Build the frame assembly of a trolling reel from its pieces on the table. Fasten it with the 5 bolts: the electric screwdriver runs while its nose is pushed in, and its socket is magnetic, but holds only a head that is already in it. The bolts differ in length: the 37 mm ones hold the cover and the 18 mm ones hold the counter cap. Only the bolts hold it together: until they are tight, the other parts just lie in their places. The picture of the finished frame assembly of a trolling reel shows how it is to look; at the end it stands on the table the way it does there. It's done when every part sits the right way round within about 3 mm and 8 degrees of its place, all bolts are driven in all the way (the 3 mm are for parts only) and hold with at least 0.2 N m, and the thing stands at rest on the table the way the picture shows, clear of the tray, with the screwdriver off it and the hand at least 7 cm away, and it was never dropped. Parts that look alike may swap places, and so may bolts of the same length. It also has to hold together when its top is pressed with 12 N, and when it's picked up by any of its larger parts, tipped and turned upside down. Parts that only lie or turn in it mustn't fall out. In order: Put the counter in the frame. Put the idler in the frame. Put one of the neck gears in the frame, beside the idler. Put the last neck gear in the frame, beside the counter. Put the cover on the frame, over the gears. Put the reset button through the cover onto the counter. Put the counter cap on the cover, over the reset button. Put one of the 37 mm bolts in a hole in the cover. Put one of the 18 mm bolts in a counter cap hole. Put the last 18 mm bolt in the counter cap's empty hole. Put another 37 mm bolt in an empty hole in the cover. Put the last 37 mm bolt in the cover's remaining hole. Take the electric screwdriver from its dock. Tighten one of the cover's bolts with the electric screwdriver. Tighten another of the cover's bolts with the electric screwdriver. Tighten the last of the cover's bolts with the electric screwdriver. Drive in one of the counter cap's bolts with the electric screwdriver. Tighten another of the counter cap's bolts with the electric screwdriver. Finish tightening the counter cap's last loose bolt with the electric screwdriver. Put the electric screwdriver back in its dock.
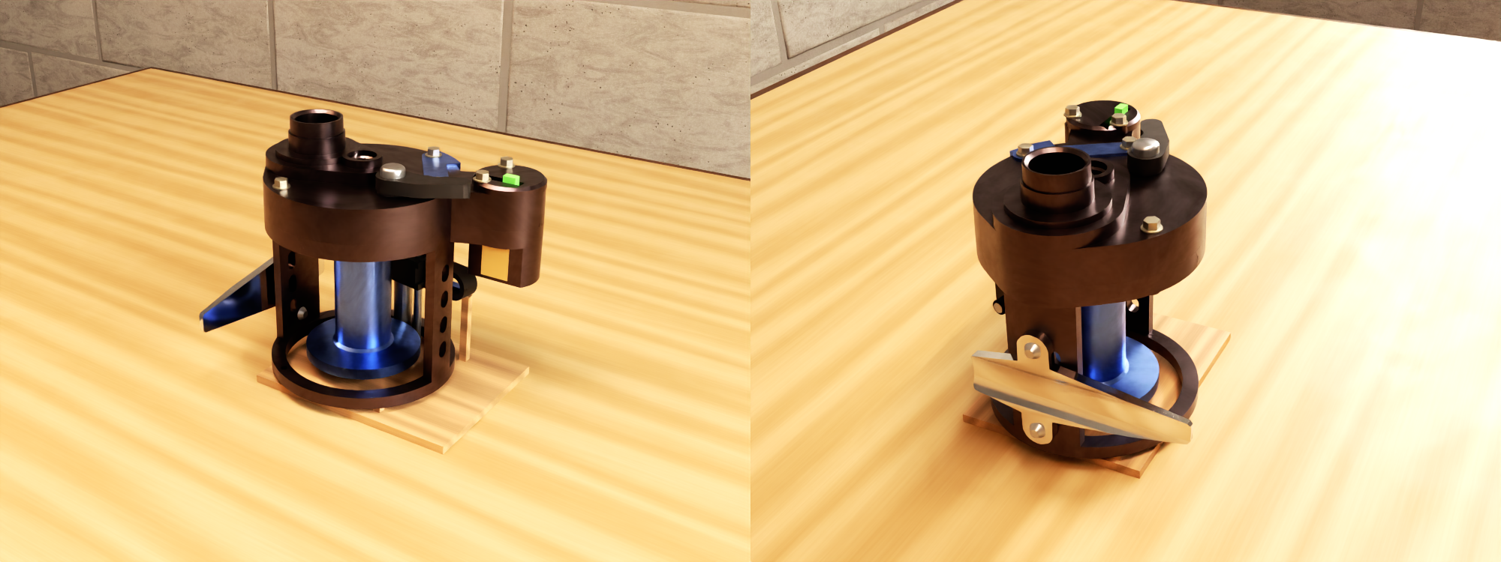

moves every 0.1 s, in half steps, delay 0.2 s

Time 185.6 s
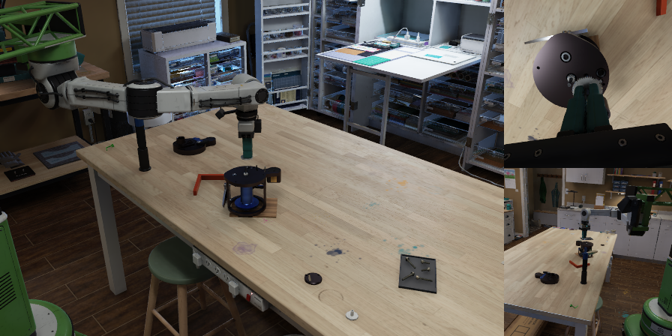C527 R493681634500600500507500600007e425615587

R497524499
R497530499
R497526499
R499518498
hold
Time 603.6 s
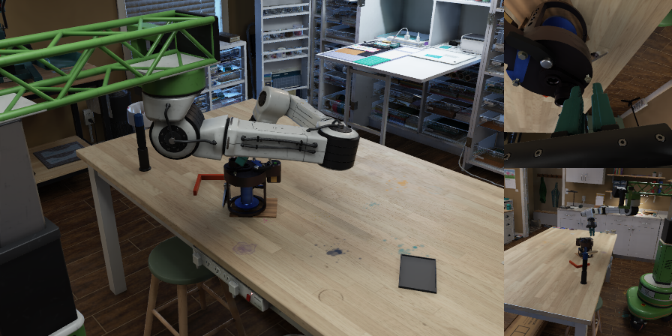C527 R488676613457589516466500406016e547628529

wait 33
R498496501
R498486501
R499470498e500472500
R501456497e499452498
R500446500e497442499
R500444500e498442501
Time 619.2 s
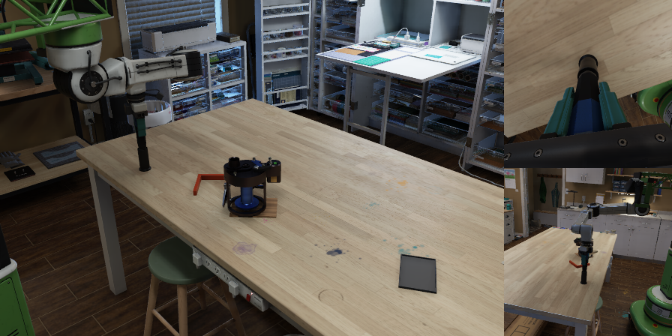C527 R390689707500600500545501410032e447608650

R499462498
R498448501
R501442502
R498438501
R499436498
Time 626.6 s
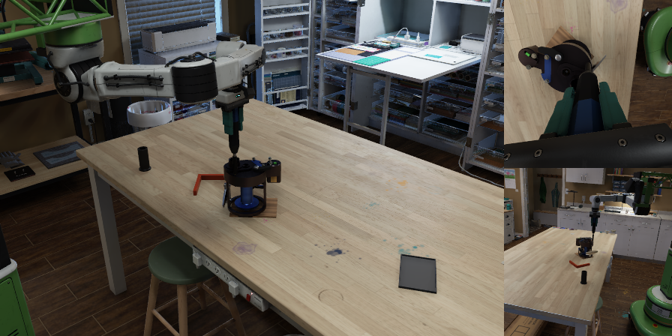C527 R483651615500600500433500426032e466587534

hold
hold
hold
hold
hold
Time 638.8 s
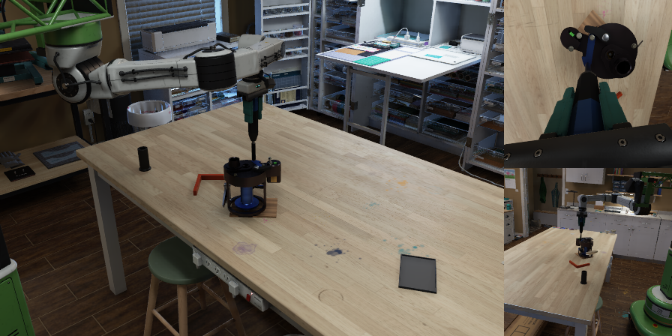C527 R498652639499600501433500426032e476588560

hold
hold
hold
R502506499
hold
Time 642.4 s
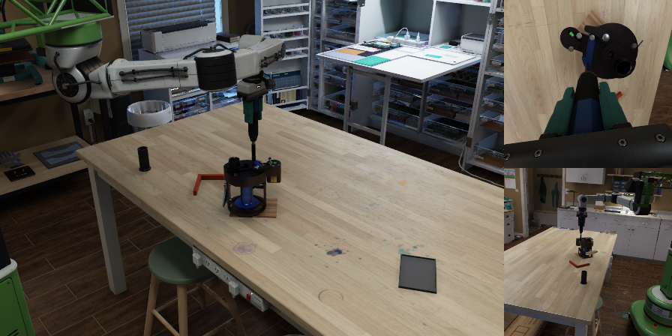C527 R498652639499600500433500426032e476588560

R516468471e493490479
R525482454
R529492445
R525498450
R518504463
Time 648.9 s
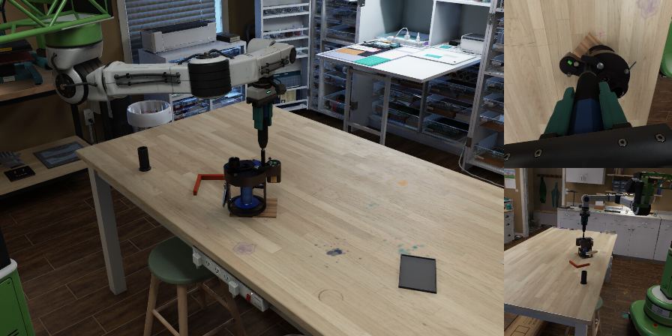C527 R506652626500600500433500426032e473589549

hold
R502506499
hold
hold
hold
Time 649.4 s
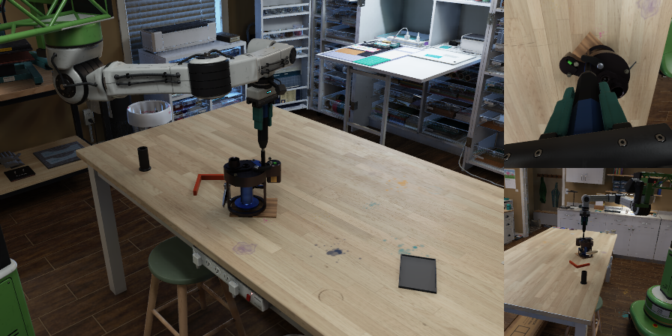C527 R506652626500600500433500426032e473589550

hold
hold
R499506498
hold
hold
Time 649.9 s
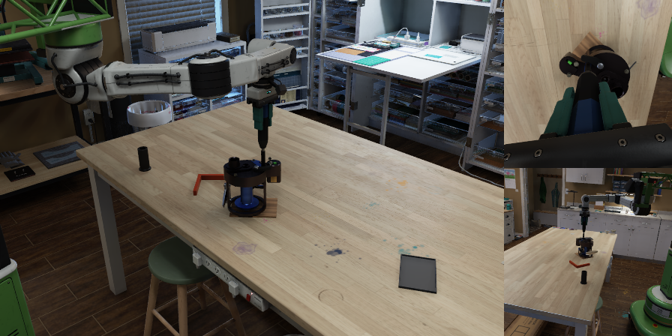C527 R506653626500600500433500426032e473589550

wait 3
R499506498
hold
R501508497
hold
hold
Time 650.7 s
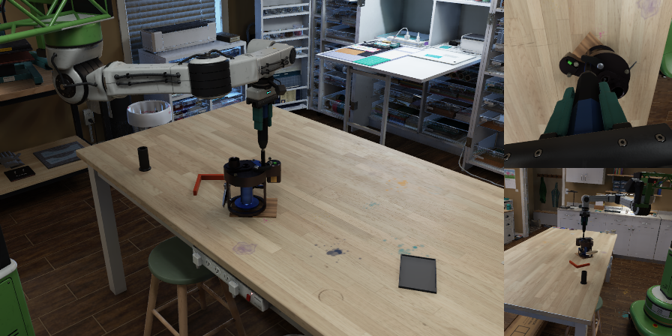C527 R506653626500600500433500426032e473589550

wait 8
R499504498
R499498498
R499488498
R500478500
R504468507
R507460521
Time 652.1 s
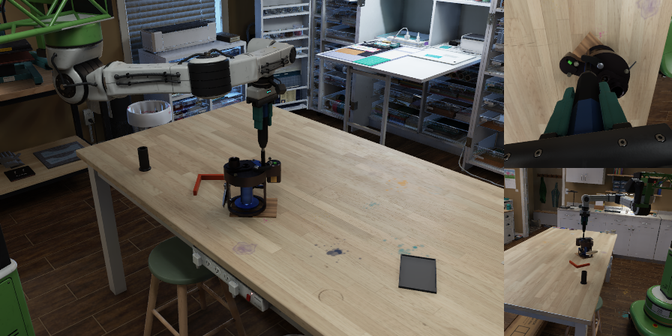C527 R506652626500600500433500426032e473589550

R511474533
R514490533
R510500522
hold
R501498502
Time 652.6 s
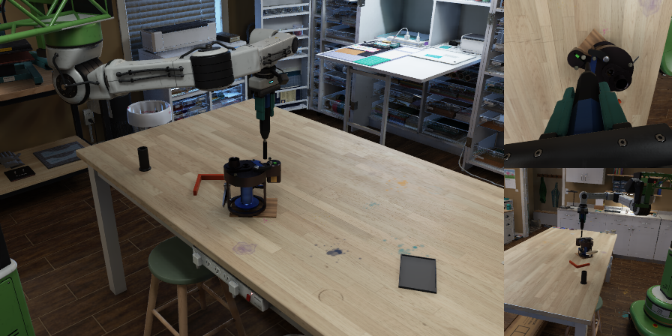C527 R508646631500600500433500426032e475586556

hold
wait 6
R501498497
R505498493
R512500489
R516502484
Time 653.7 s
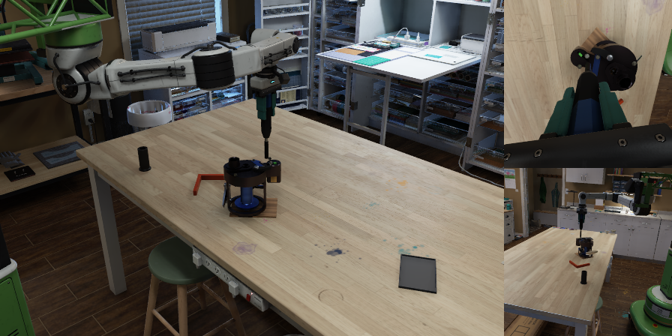C527 R509647632500600500433500426032e475586557

R516502484
R509500488
hold
hold
hold
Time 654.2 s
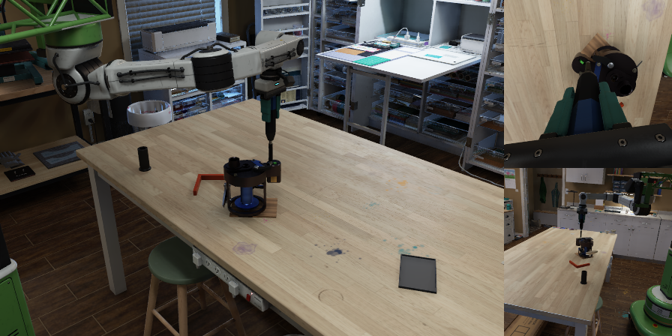C527 R512648629500600500433500426032e475587555

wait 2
R500498500
R500500500
R500502500
R500502500
R500502500
R500502500
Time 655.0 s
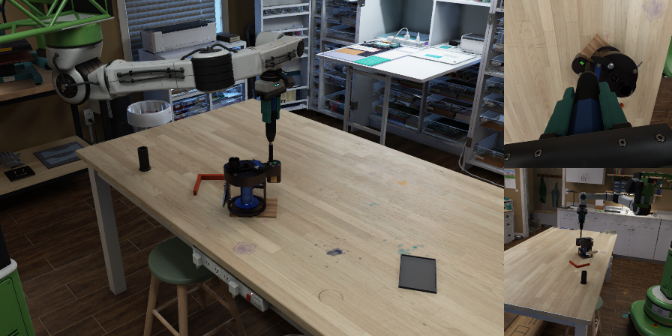C527 R512648629500600500433500426032e475587555

R500496500
hold
hold
hold
hold
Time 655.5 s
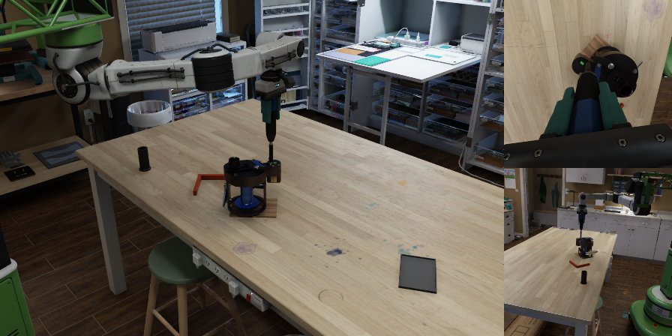C527 R512648629500600500433500426032e475587555

hold
hold
R499498498
hold
R499500498
hold
R500500500
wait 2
R498500501
hold
R497500499
hold
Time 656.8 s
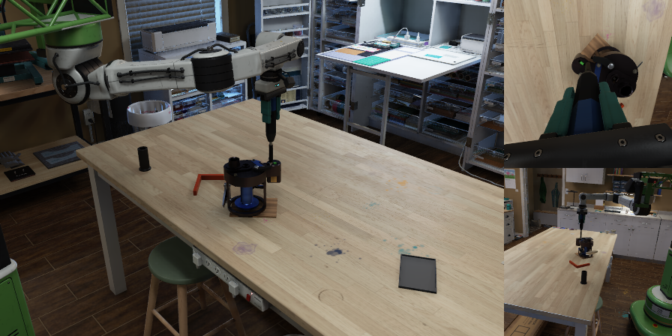C527 R512648629500600500433500426032e475587555

R501500497
R502500499
R499500503
R497500504
R496502505
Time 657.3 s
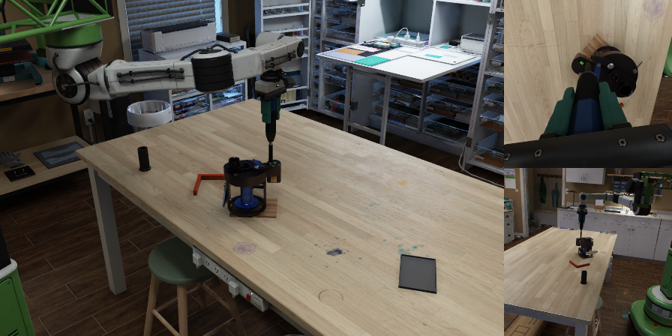C527 R512648629500600500433500426032e475587555

R496502505
R496500502
hold
R500500500
hold
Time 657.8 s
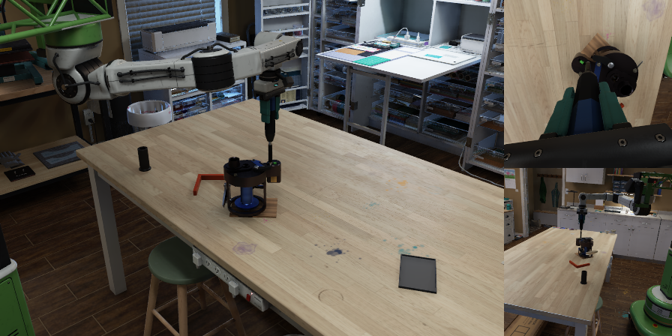C527 R511649630501600499433500426032e475587556

hold
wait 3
R500504500
R498506501
R498508501
R498508501
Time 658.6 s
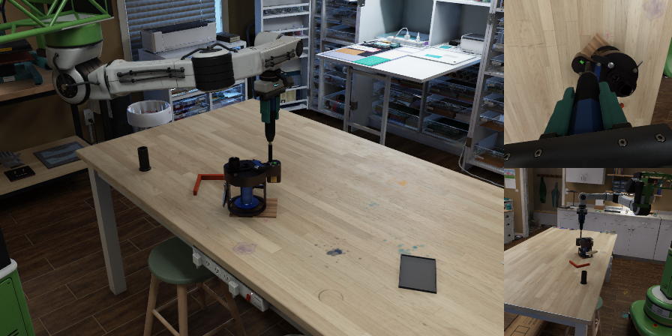C527 R512649630500600499433500426032e475587556

R500510500
hold
R500506500
R500506500
hold
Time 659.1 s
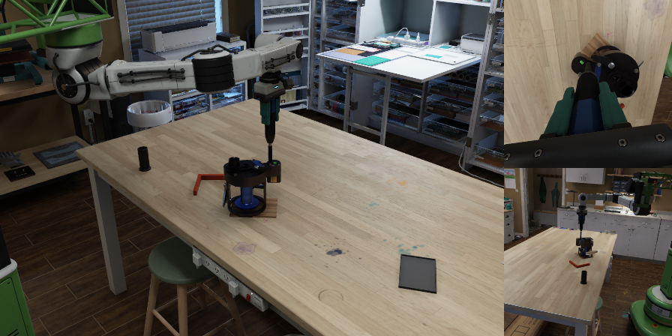C527 R511650630500600500433500426032e475588556

hold
hold
hold
hold
hold
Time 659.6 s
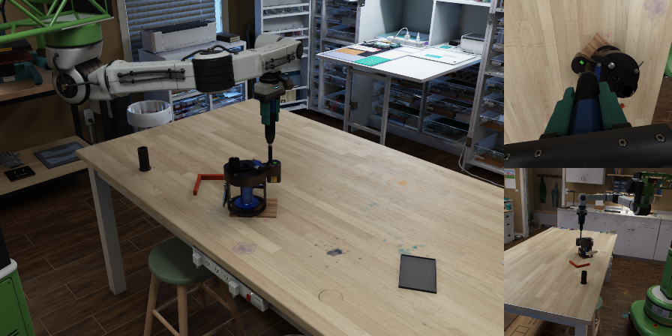C527 R512650630500600500433500426032e475588556

hold
hold
hold
hold
hold
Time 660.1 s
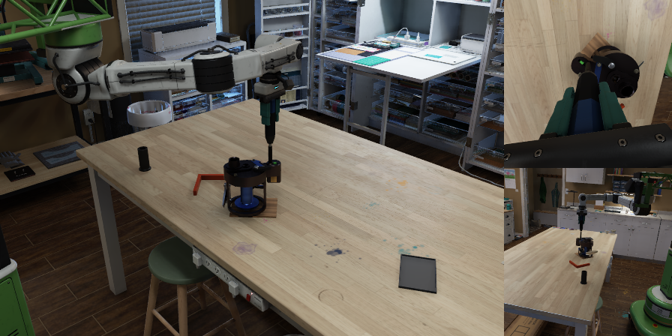C527 R512650630500600500433500426032e475588556

hold
hold
hold
R500496500
R498490501
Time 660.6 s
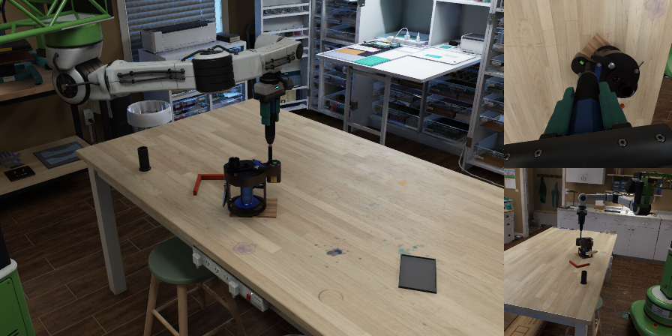C527 R512650630500600500433500426032e475588556

R498482505
R497472515
R492472534
R489486547
R491496546
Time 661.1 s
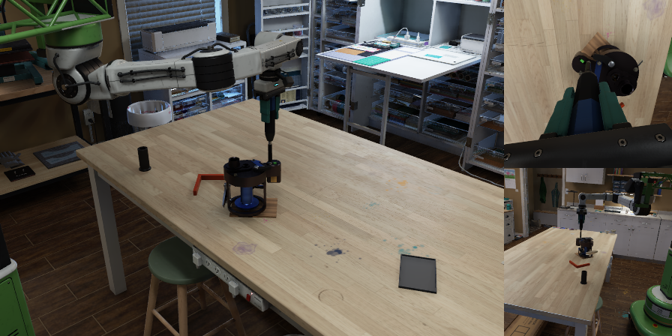C527 R511648631500600500433500426032e475587557

R494500535
R498500517
R498498505
hold
hold
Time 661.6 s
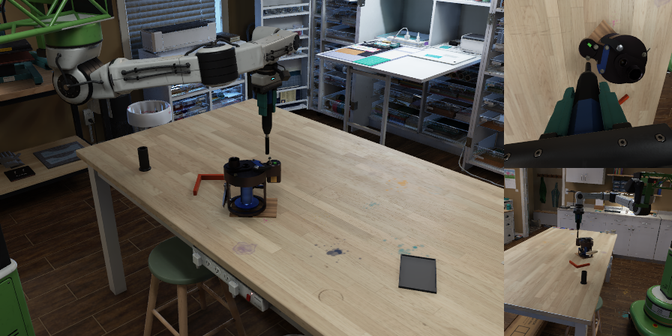C527 R509647641500600500433500426032e477586565

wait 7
R503498496
R506500490
R508502486
R509504488
R505502493
hold
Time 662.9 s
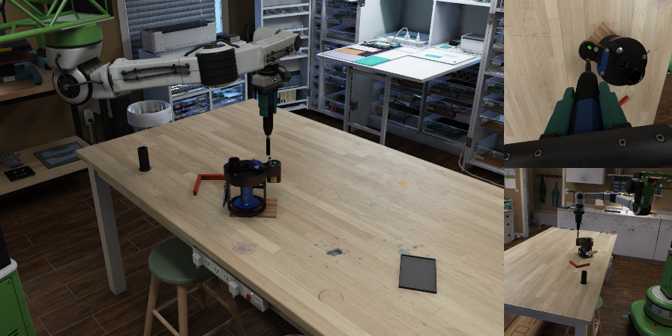C527 R511647639500600500433500426032e477586563

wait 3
R500498500
hold
R500500500
R500502500
hold
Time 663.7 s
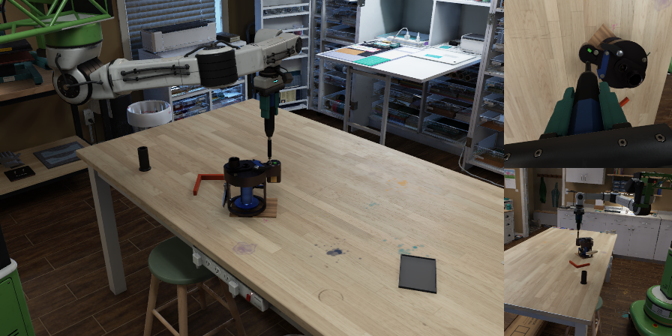C527 R511648638500600500433500426032e477587563

R500500500
R499500498
hold
R499500498
R500496500
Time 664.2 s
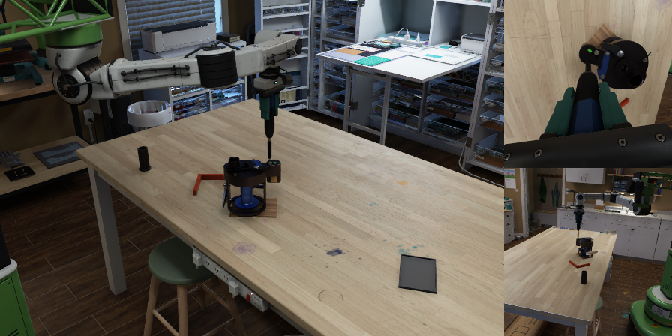C527 R511649638500600500433500426032e477587563

hold
hold
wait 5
R497498499
hold
hold
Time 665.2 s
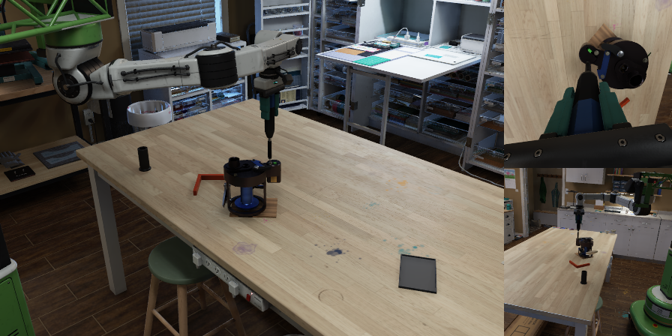C527 R511649638500600500433500426032e477587563

hold
R499498498
hold
R501498497
R500498500
hold
R496498502
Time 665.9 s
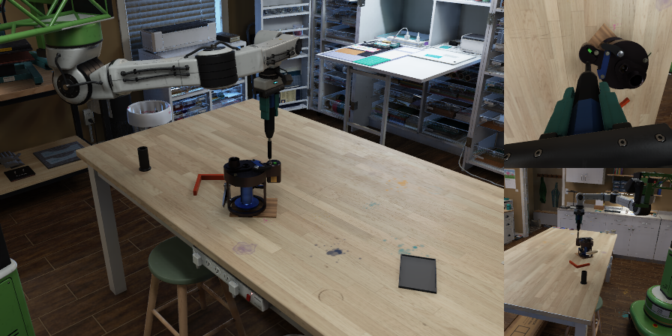C527 R511649638500600500433500426032e477587563

hold
R497498499
R501498497
R505498497
R506500499
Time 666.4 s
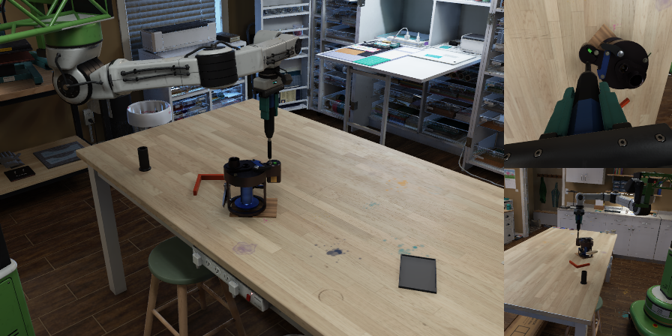C527 R511649638501600500433500426032e477587563

R506500499
R502498499
hold
hold
hold
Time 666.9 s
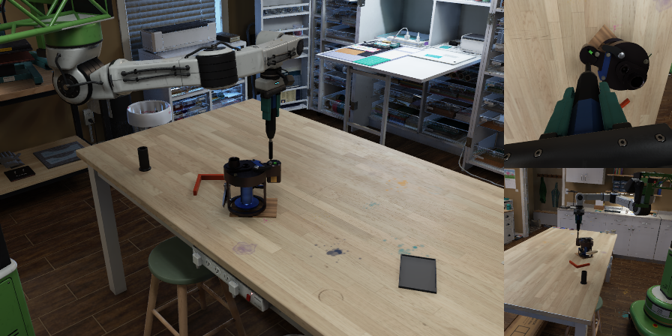C527 R512649638500600500433500426032e477588563

hold
hold
hold
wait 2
R500498500
R500502500
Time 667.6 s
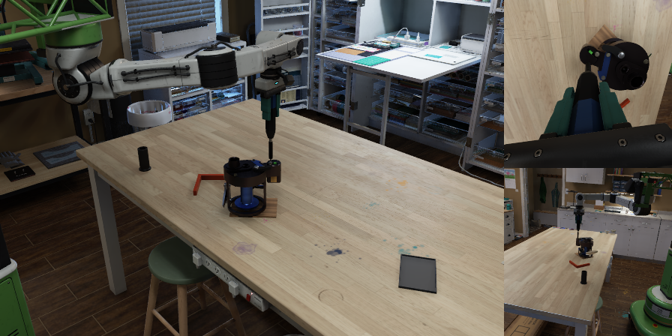C527 R512649638500600500433500426032e477588563

R500504500
R500504500
R500506500
R498508501
hold
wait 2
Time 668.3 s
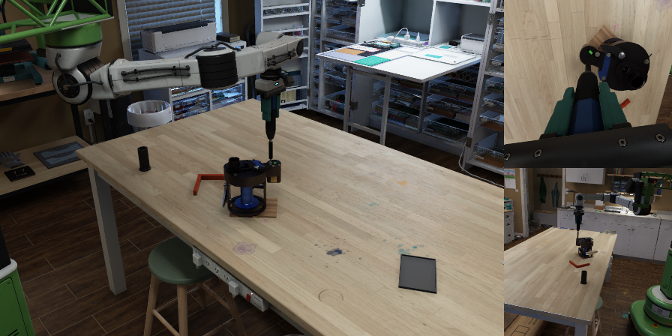C527 R512650638500600500433500426032e477588563

hold
hold
hold
hold
hold
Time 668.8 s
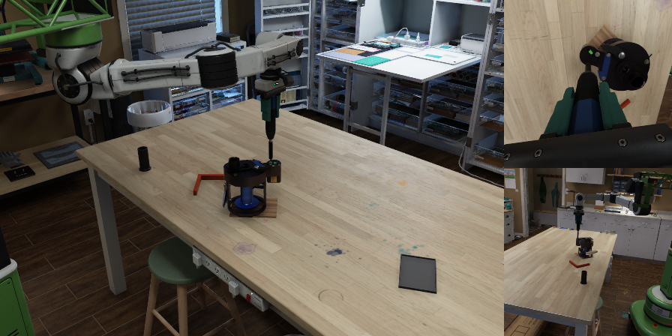C527 R512650638500600500433500426032e477588563

hold
hold
hold
hold
hold
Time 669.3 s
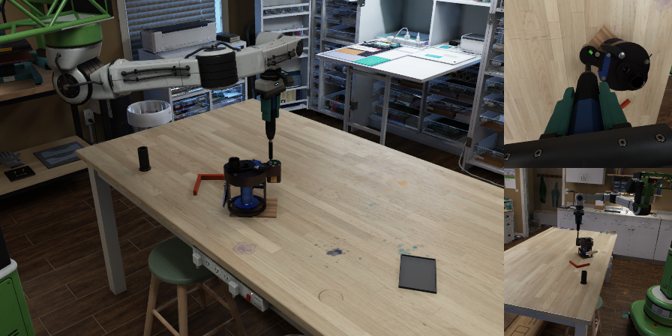C527 R512650638500600500433500426032e477588563

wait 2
R499504498
R499506498
R499508498
R500508500
R500508500
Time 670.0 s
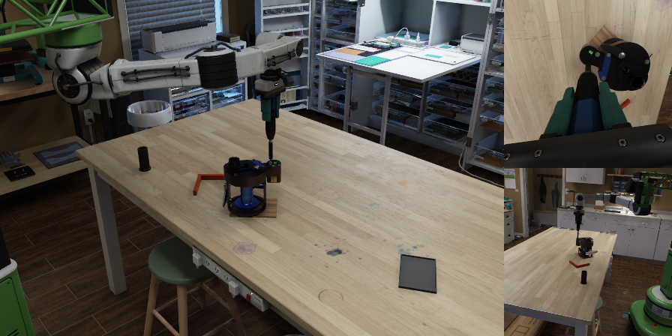C527 R512650638500600500433500426032e477588563

hold
hold
hold
hold
hold
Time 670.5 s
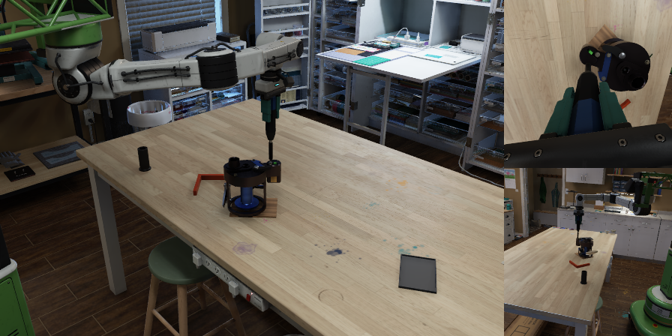C527 R512651638500600500433500426032e477588563

hold
hold
hold
hold
hold
